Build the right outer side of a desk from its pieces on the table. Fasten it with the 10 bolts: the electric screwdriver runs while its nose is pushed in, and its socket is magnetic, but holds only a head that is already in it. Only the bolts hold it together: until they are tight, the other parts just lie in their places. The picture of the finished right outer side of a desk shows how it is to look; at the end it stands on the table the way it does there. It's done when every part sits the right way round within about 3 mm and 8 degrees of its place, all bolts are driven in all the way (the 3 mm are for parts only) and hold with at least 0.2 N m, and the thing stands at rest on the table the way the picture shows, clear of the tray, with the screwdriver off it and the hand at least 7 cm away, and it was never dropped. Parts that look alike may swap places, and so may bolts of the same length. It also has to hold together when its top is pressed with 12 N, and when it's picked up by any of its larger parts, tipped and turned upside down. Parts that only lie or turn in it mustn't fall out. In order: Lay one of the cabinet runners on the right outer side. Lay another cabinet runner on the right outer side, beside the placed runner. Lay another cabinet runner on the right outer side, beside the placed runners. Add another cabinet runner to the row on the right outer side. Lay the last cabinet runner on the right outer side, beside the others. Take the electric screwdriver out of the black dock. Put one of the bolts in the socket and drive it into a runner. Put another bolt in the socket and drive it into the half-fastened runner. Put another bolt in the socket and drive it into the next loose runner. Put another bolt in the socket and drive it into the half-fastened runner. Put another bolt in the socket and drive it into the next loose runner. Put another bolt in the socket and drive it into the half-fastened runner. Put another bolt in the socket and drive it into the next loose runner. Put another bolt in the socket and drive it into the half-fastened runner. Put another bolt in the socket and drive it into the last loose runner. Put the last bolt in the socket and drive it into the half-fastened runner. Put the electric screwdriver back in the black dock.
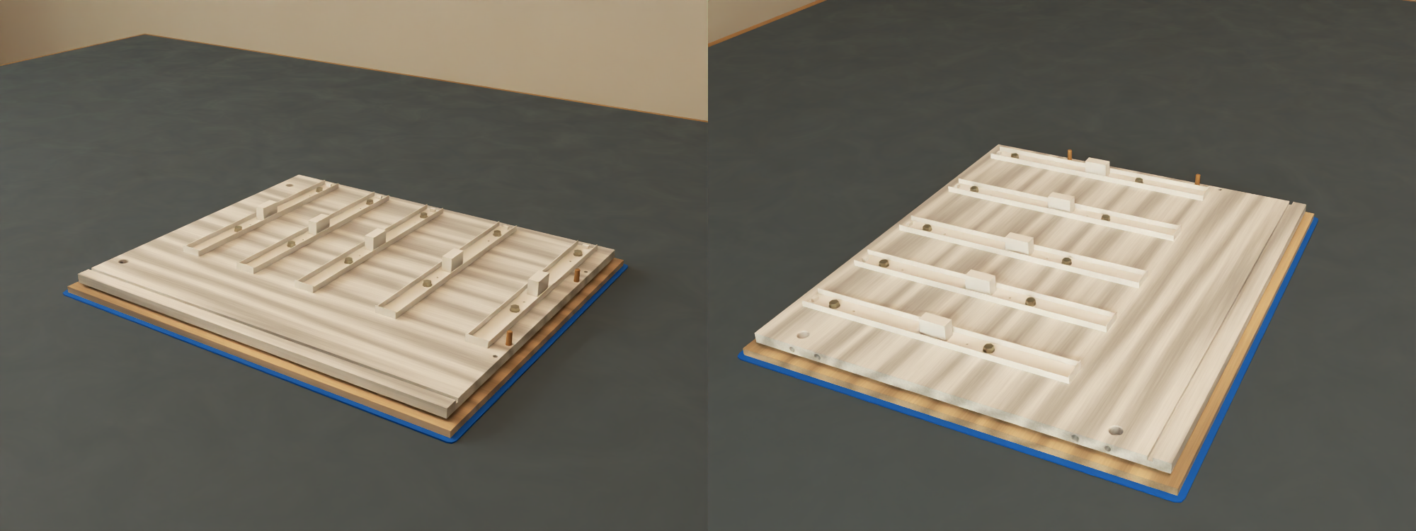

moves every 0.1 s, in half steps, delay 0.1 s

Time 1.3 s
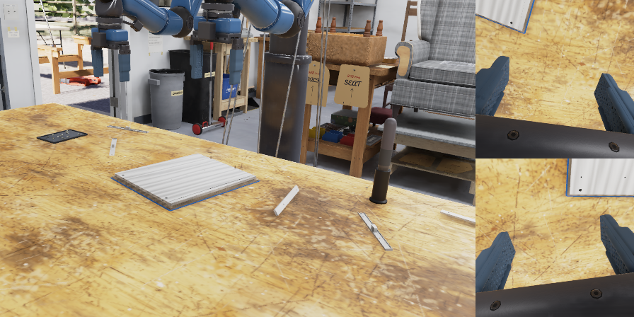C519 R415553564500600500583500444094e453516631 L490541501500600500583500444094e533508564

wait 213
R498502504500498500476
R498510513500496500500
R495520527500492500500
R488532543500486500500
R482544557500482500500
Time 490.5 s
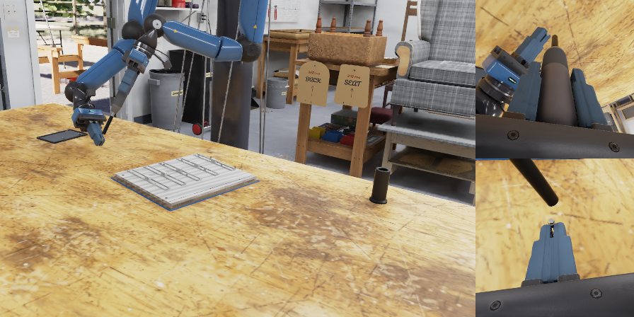C519 R396610597552556435432480429002e406530684 L413570606461587470508470405031e511535646

L499506517
L499504514
L498506507
L497508503
L497508500
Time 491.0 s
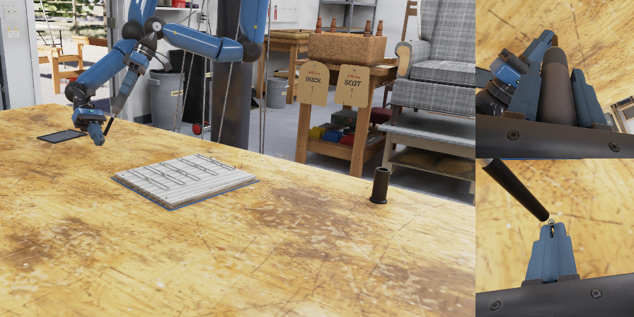C519 R396610597552556435432480429002e406530684 L412573609461587470508470405031e511535646

L499506499
L499504499
L499502499
L497500497
L495498494
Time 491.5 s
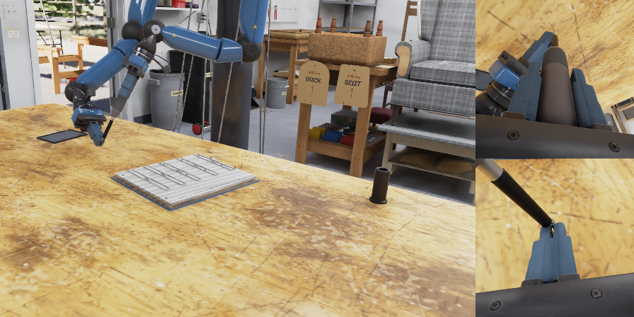C519 R395611597551556435432480429002e406530684 L412574608461587470508470405031e511535646

R501496501 L493496493501500499500
L490494490506500495500
L482490481512502489500
L476488474519502482500
L473488471521502478500
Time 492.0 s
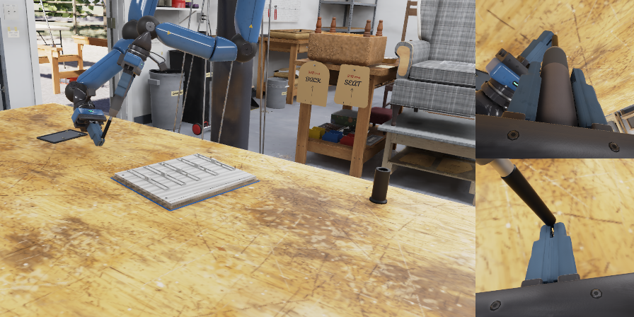C519 R396611597551556435432480430002e406530685 L409573605468592477505477403031e499533642

L474488472522494482500
L482492478521466494500
L490496490520440501500
L497498497515430505500
L501498501512430508500
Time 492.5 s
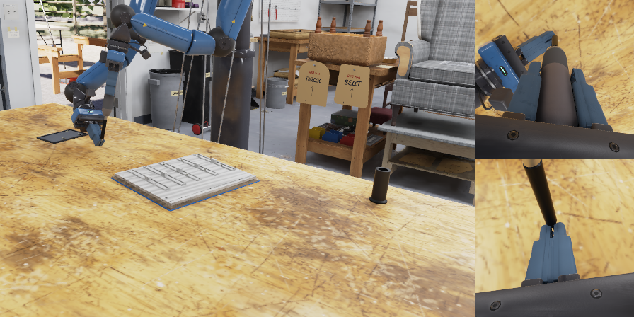C519 R395611597551556435432480429002e406530684 L403570600482598491533498406031e486529635

L501500501512430508500
L500498500512430508500
L499498499512430508500
L499498499512432508500
L497498497512438508500
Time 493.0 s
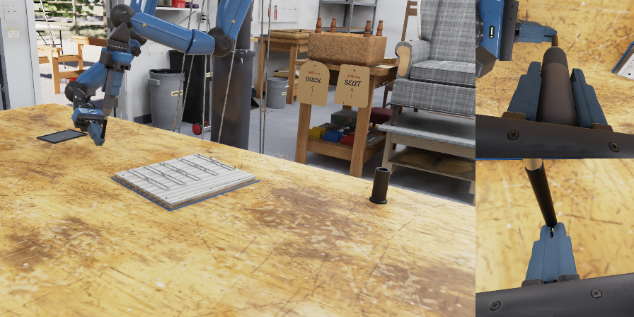C519 R396610597552556435432480429002e406530684 L404571600482598491585511448031e486530635

L497498497510450507500
L499498499504474504500
hold
hold
hold
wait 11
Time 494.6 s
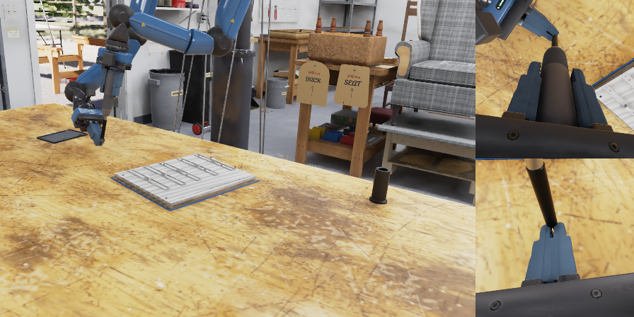C519 R395610597551556435432480429002e406530684 L403571599482598492596515475031e486529635

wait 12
R501500501500500500514 L499498501
R501500501500500500512 L503498503
L504498504
R501498499 L504496504
R500500500 L503492503
R499504499 L504484502
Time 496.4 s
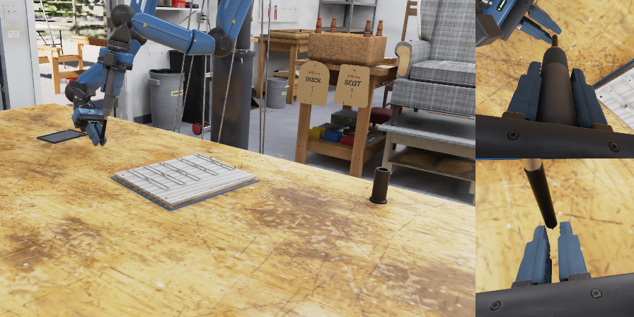C519 R396611597551556435432480429014e406530684 L404570600481598491595516475031e487530635

R494506503501500501500 L510478499
R488504511504500504500 L519476491
R479504525510500510503 L531482477500502497500
R469502540515500516500 L544490462500506494500
R458498552519500521500 L556498448502508493500
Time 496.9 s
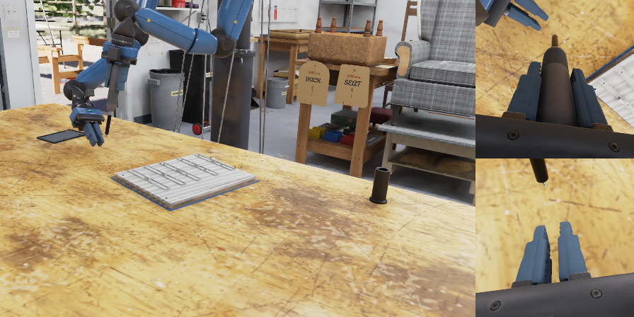C519 R391612602547564439434480428014e408531688 L410566595483598491595514473031e489530634

R449492563523498525500 L566506439502508493500
R441490571529498528503 L569508433502508493500
R439490576530498529495 L569510430502508493500
R441490574529498531500 L569510430502508493500
R440494577529498531500 L571508432502508493500
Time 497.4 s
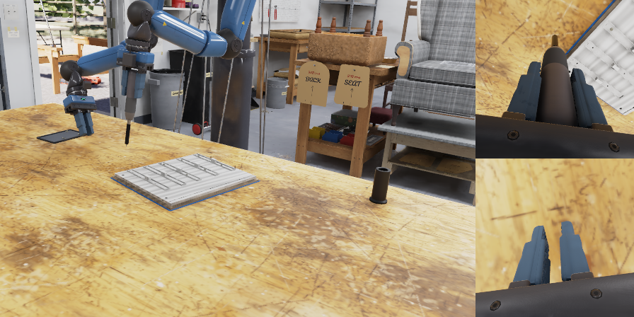C519 R375609622528587459440483422013e415534697 L429569576489599495594509466031e494531629

R440500577530498529500 L571506432502510493500
R439506576530498529500 L571506432502510493500
R438510574530498529500 L569508433502508493500
R438516577530498529500 L569510433502508493500
R438518577531498528500 L568510435502508493500
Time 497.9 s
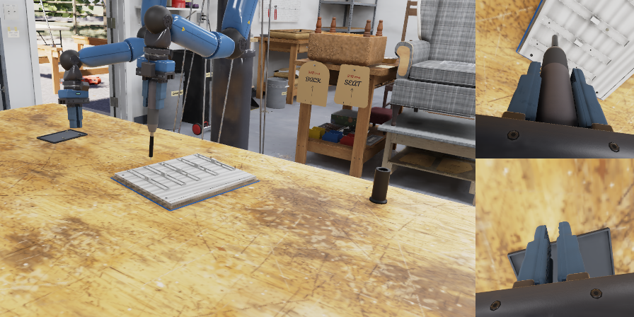C519 R358611643502599486445490417012e417534701 L448572557495600498591504458031e497529622

R439518576531498528500 L563510439502508493500
R442514570529498528500 L554512450500508494500
R451512562525498524500 L541510462502504496500
R464508547518498516500 L526508476500502497500
R476504530512498510500 L510506488499502499500
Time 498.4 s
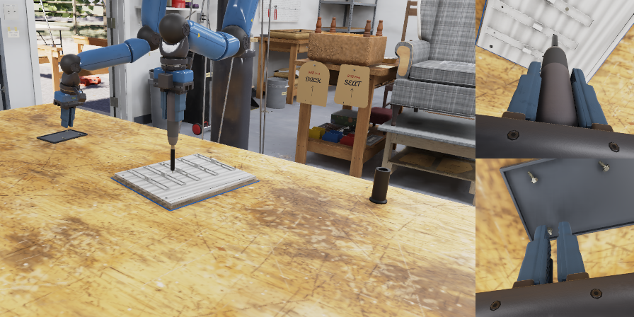C519 R345615661481598510447498415012e417534701 L461575544499600500588501453031e498527614

R485502519507500507500 L503504497
R493502507504500504500
R499500501
hold
hold
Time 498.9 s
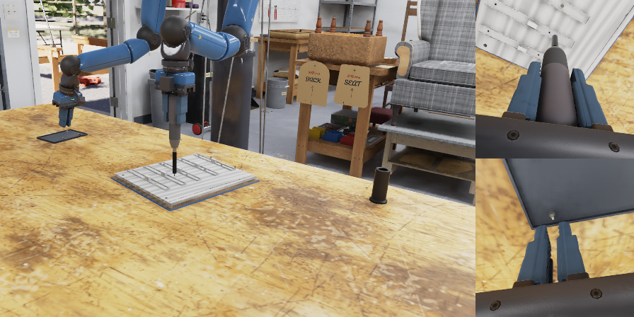C519 R343615663478597514448500415012e416534701 L462576543500600500588500452031e498527614

hold
hold
hold
L500496500
hold
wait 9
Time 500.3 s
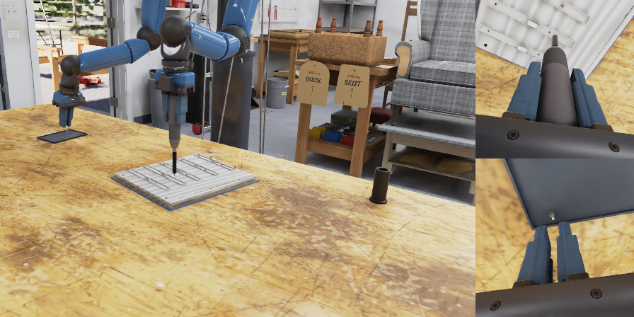C519 R343615663478597514448500415012e417534701 L462576543500600500588500452031e498527614

hold
hold
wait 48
L500498503
R500504500 L498500504
R499508501 L494502505
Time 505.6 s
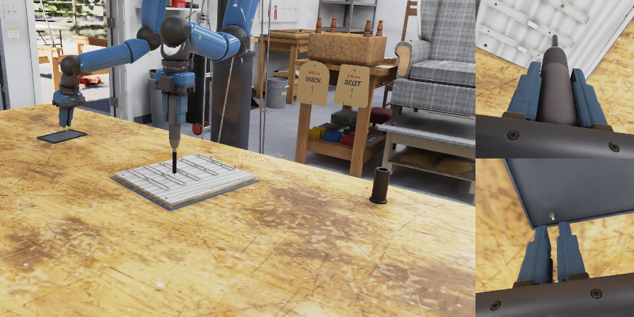C519 R343616663478597514448500415012e416534701 L462577543500600500588500452031e498527614

R499510501 L493504507
R500512503 L491506508
R499512501 L493508507
R500512500 L496508504
R501510501 L497506503
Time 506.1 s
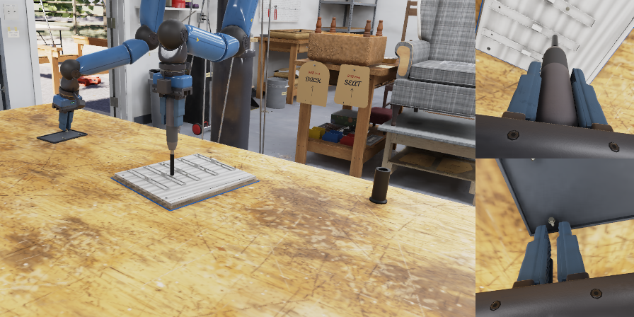C519 R342619663478597514448500415012e415534700 L460579545500600500588500452031e498527615

L499504501
R499502501 L500504500
R499502501 L500502500
hold
hold
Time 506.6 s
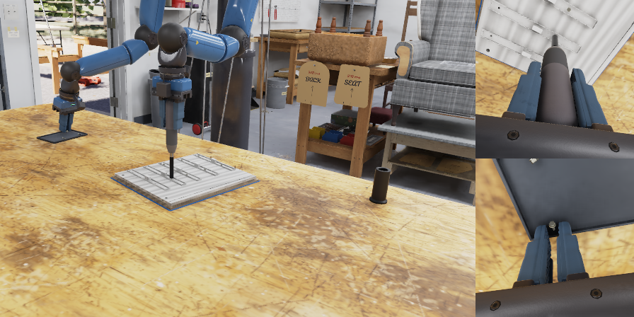C519 R342620663478597514448500415012e415534699 L459581545500600500588500452031e498527615

R501498501499500499495
hold
R500500500500500500500
hold
hold
hold
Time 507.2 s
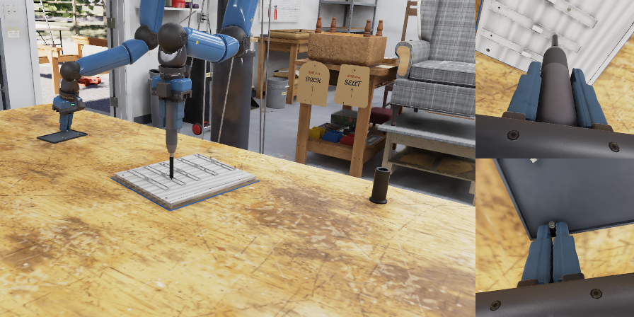C519 R342620663478597513448500415006e415534699 L459581545500600500588500452031e498527615

hold
R501500501500500500497
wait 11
L500498500
R500498500
R501498499 L500498500
R503498497 L500498500
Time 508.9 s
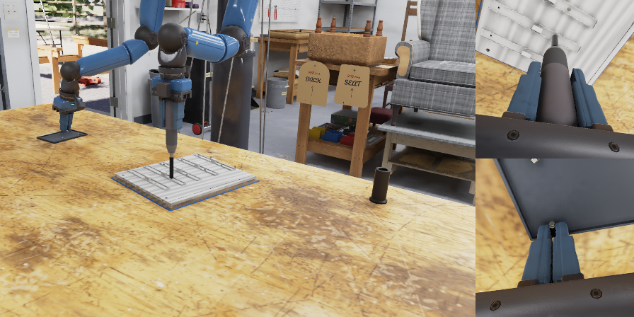C519 R342620663478597513448500415006e415534700 L459581545500600500588500452031e498527615

R504500499 L503498500
R504500499
R506498497 L503498503
R506498497 L500498506
R506500497 L498498504
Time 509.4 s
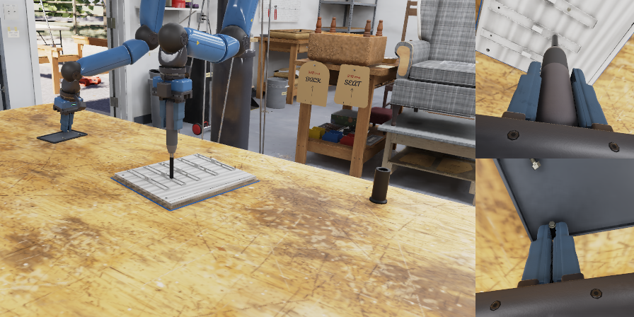C519 R344620662478597513448500415006e416534700 L460581545499600500588501452031e498528616

L497500503
L496500501
L497500497
L500500494
L504500496
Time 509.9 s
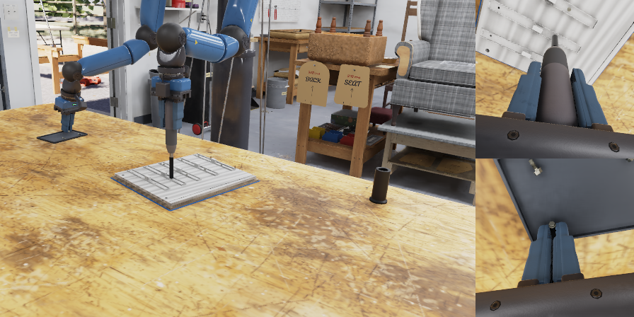C519 R344620662478597513448500415006e416534700 L459581545500600500588500452031e497527615

L504500499
L501502501
L500506503
L500508503
L500510503
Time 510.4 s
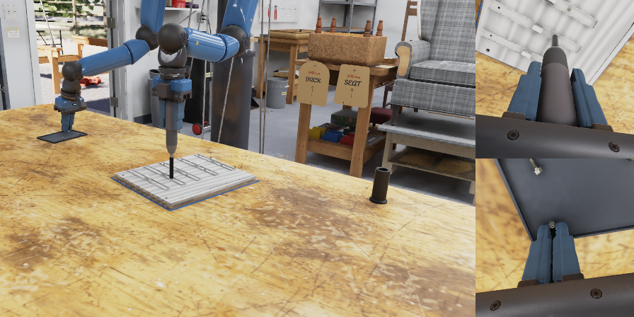C519 R344620662478597513448500415006e416534700 L459581545499600500588500452031e498527615

L500510500
L500510500
L500510500
hold
L501510501
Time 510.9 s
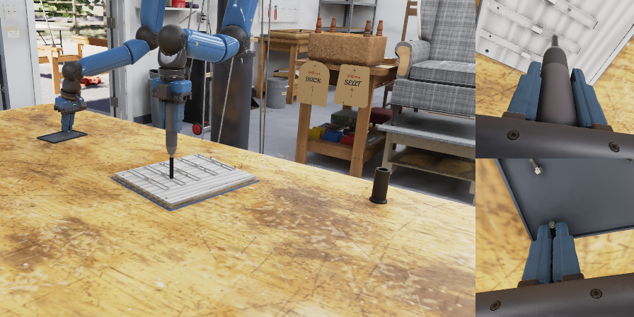C519 R344620662478597513448500415006e416534700 L459582545500600500588500452031e497527615

hold
L500510500
L500512500
hold
hold
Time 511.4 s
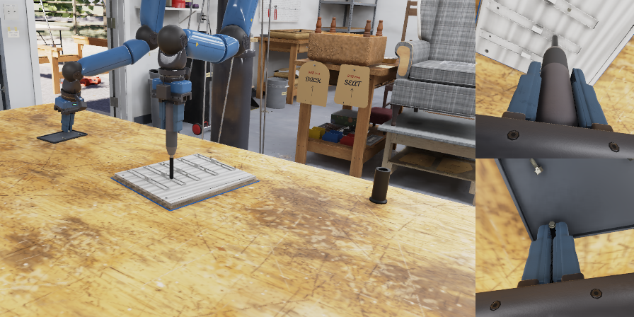C519 R344620662478597513448500415006e416534700 L459582545500600500588500452031e497527615

L501512501
hold
L500512500
L500514500
hold
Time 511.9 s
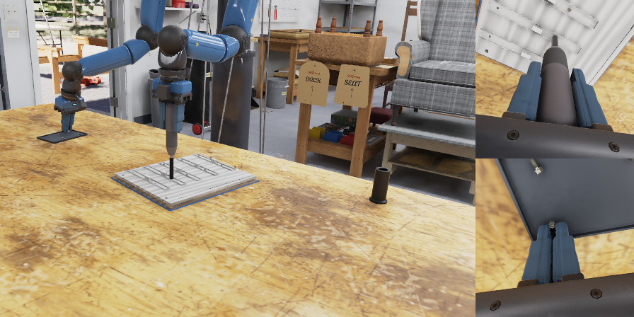C519 R344620662478597513448500415006e416534700 L459582545500600500588500452031e497527615

hold
hold
hold
hold
hold
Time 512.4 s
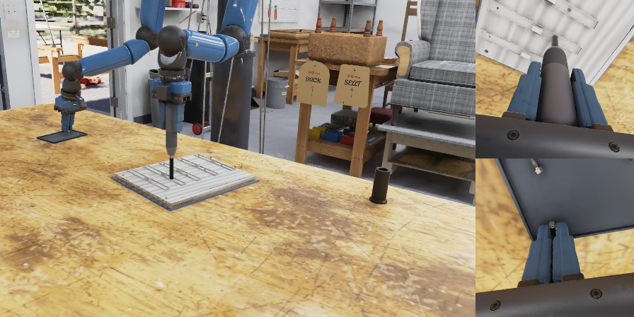C519 R344620662478597513448500415006e416534700 L459582545500600500588500452031e497527615

hold
hold
hold
hold
hold
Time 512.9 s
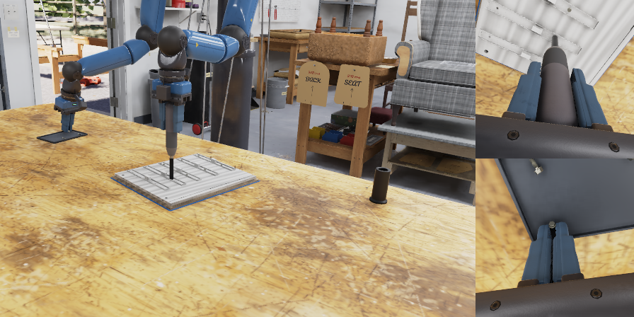C519 R344620662478597513448500415006e416534700 L459583545500600500588500453031e497527615

R501500499500500500506
hold
hold
hold
hold
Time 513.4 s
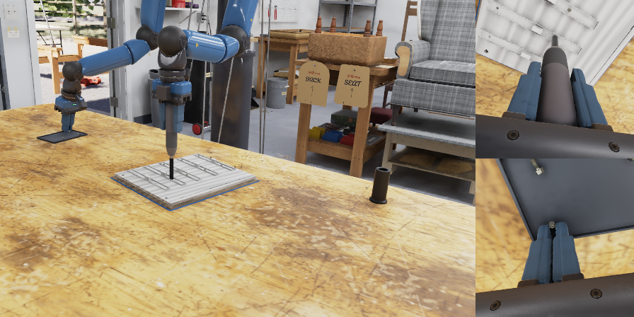C519 R344620662478597513448500415011e416534700 L459583545500600500588500453031e497527615

hold
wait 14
R499498499
R499494499500500500497 L500508500
R497488500500500500506 L500502500
R496484501 L500496500
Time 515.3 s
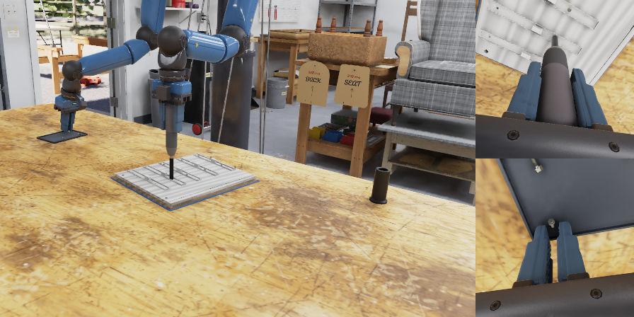C519 R344619662478597513448500415012e416534700 L459582545500600500588500452031e498527615

R494486503 L501488501
R496488501 L501480501
R497492503 L500470500
L500470500
L500478503
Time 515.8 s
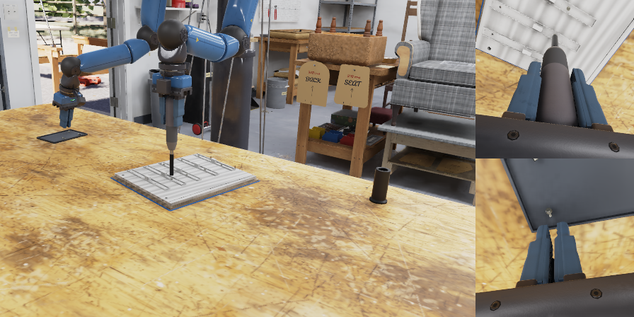C519 R343616663478597513448500415008e417534701 L460577545500600500588500452031e498527615

R500500500 L499484501
hold
hold
L500498500
hold
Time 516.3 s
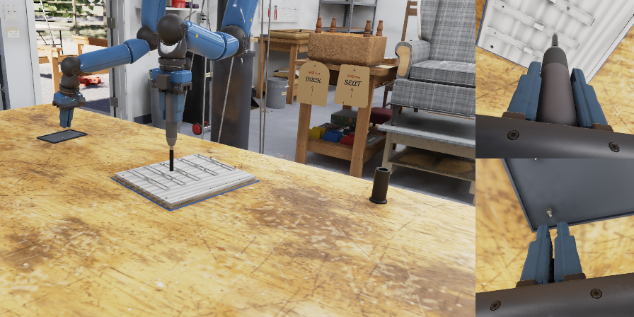C519 R343616663478597513448500415008e416534701 L459575545500600500588500452031e497527615

hold
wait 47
R501504501
R501510501
R501512501501500501500
R499512501
